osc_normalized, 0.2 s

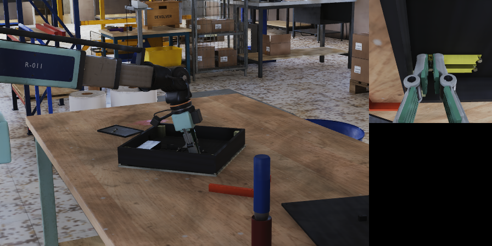R 700 181 51, 21 -13 -97, 62 78 3, 6. Base. Camera 16 -1396 583, 37 90 -25, 92 -39 -2

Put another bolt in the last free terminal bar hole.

[0.008, -0.007, -0.017, 0.000, 0.000, 0.000, 1.00, 0.000, 0.000, 0.000]
